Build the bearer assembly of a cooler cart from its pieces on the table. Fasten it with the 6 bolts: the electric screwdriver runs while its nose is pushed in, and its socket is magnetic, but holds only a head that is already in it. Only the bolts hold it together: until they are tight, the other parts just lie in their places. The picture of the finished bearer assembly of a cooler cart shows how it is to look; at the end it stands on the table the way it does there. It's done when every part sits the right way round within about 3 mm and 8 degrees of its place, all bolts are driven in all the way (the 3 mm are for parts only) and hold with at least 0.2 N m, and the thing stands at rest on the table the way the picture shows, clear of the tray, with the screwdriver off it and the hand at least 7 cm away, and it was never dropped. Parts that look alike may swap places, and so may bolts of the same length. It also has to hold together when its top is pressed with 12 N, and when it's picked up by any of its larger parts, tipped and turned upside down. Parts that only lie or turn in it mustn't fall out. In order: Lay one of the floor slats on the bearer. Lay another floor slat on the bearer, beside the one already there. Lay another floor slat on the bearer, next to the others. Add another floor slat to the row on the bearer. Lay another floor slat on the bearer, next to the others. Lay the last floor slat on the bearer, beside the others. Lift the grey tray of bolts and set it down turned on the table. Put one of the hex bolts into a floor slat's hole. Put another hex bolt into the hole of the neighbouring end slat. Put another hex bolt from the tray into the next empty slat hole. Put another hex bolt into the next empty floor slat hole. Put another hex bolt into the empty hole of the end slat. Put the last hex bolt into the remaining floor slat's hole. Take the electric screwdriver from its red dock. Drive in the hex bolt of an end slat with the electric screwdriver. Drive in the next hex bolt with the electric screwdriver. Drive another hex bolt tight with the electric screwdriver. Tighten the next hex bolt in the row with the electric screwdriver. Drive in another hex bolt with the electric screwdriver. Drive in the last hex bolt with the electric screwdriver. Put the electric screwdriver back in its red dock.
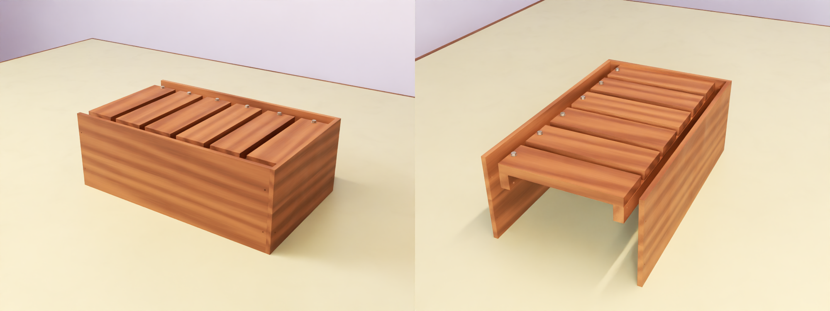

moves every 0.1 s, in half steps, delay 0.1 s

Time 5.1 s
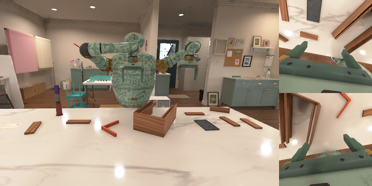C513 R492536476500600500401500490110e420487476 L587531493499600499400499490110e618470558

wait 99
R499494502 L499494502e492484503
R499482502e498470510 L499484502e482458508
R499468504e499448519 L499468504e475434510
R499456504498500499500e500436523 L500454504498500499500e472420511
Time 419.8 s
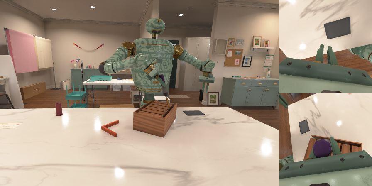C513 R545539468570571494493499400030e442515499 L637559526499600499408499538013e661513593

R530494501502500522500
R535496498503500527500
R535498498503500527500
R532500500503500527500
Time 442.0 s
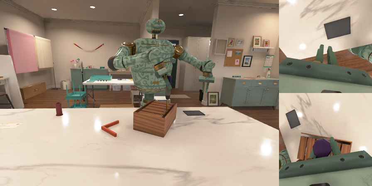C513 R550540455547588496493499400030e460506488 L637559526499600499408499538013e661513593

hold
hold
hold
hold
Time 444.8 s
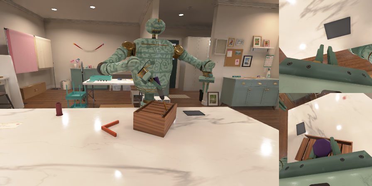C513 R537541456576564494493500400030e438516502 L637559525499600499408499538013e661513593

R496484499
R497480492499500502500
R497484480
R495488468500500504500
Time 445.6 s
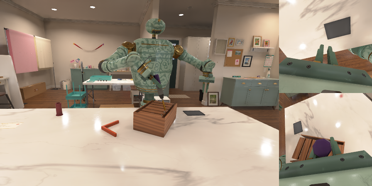C513 R535536446572569494493499400030e443511497 L637559525499600499408499538013e661513593

R497496490
R498498499500500500500
hold
hold
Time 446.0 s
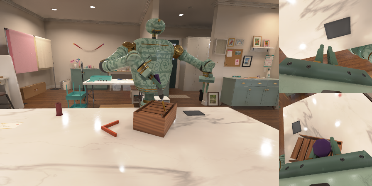C513 R534536444572570494493499400030e444511496 L637559526499600499408499538013e661513593

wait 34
R497498501
R496500500
R491502501
R491504501501500498500
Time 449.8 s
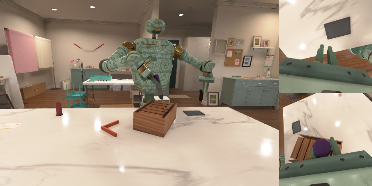C513 R534537444572570494493499400030e443511496 L637559526499600499408499538013e661513593

R493504502
R495502502
R497500501
R499502502
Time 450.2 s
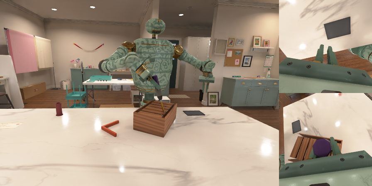C513 R532538444572569495493500400030e442512497 L637559526499600499408499538013e661513593

R501502503
R504500501
R504500501500500500500
R506500502
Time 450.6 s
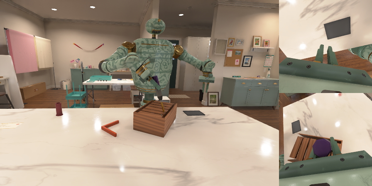C513 R533539444572569494493499400030e443512497 L637559526499600499408499538013e661513593

R513498501500500504500
R524494499502500516500
R533494498501500524500
R535496498502500529500
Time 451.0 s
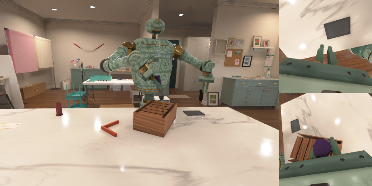C513 R537538444565576495493500400030e448509493 L637559526499600499408499538013e661513593

R532498500503500527500
R530500499501500526500
R524498499500500522500
R513498501
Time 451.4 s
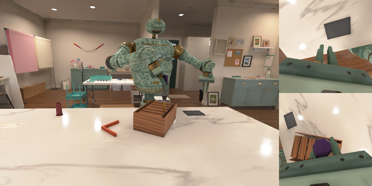C513 R544538443549587496493500400030e460503487 L637559526499600499408499538013e661513593

hold
R497498501500500500500
hold
hold
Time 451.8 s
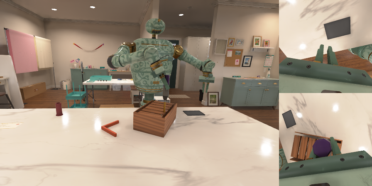C513 R544538443548588496493500400030e460503486 L637559526499600499408499538013e661513593

hold
hold
R499500502
R499504502
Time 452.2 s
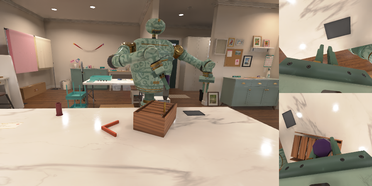C513 R544538443548588496493499400030e460503486 L637559526499600499408499538013e661513593

R499506502
R497508501
R497508501
R499508502
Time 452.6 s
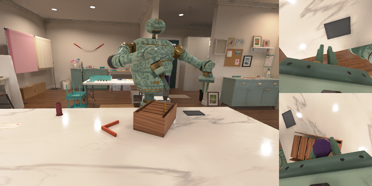C513 R544539443548587496493499400030e460504487 L637559526499600499408499538013e661513593

R500508500
hold
hold
R499508502
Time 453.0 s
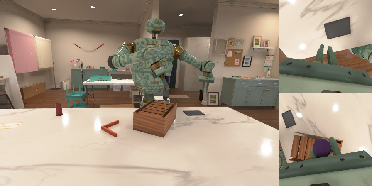C513 R544539443548588496493499400030e460504487 L637559526499600499408499538013e661513593

hold
R497508501
hold
hold
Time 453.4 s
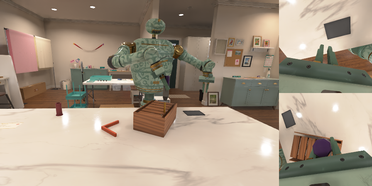C513 R544539443548587496493499400030e460504487 L637559526499600499408499538013e661513593

R500508500
hold
R499508502
hold
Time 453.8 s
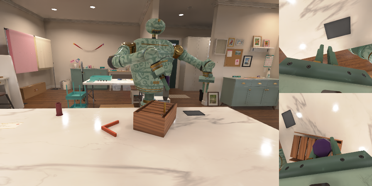C513 R544539443548588496493499400030e460504487 L637559526499600499408499538013e661513593

hold
hold
hold
R497508501
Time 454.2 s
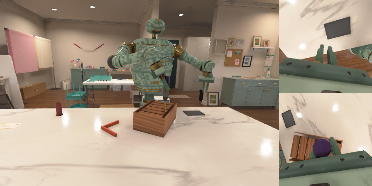C513 R544539443548588496493499400030e460504487 L637559526499600499408499538013e661513593

hold
R500508500
R500510500
hold
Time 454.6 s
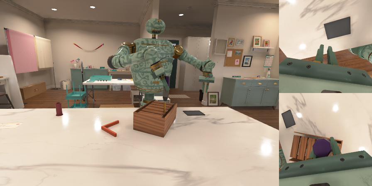C513 R544540443548588496493499400030e460504487 L637559526499600499408499538013e661513593

hold
hold
hold
hold
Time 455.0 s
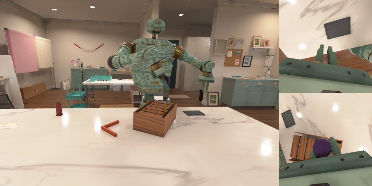C513 R544540443548588496493499400030e460504487 L637559526499600499408499538013e661513593

R499508502
hold
R499510502
hold
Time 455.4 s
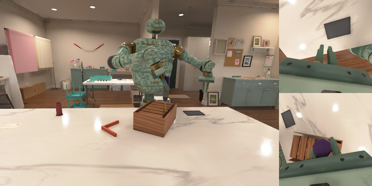C513 R544540443548588496493499400030e460504487 L637559526499600499408499538013e661513593

hold
hold
hold
hold
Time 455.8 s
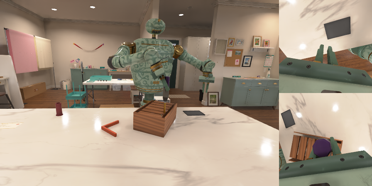C513 R544540443548588496493499400030e460504487 L637559526499600499408499538013e661513593

R500510500
hold
hold
hold
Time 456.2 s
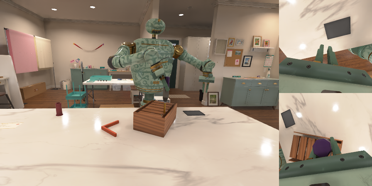C513 R545540443548588496493499400030e461504487 L637559526499600499408499538013e661513593

hold
hold
hold
hold
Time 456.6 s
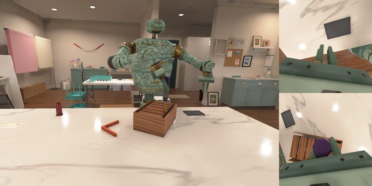C513 R545540443548588496493499400030e461504487 L637559526499600499408499538013e661513593

hold
hold
hold
hold
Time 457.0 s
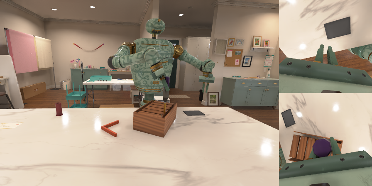C513 R545540443548588496493499400030e461504487 L637559526499600499408499538013e661513593

hold
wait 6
R499506502
R500502500
R493500502500500496500
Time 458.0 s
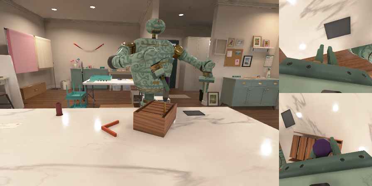C513 R545540443548588496493499400030e461504487 L637559526499600499408499538013e661513593

R482500502499500487500
R474502501499500480500
R471504502499500480500
R473504503498500482500
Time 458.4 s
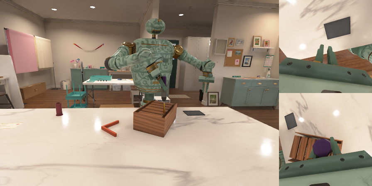C513 R540540444559581495493499400030e452508491 L637559526499600499408499538013e661513593

R473504503498500482500
R474506501498500482500
R471506502499500480500
R471508502499500480500
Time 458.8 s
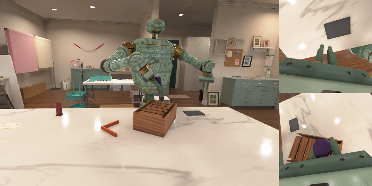C513 R535540444571571494493499400030e444512496 L637559526499600499408499538013e661513593

R474510501500500483500
R482506502500500489500
R491500501
R499496502
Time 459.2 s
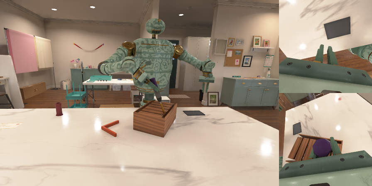C513 R531541444578563494493499400030e440515500 L637559526499600499408499538013e661513593

R499492502
R498486499
R497482497
R497482486500500500500
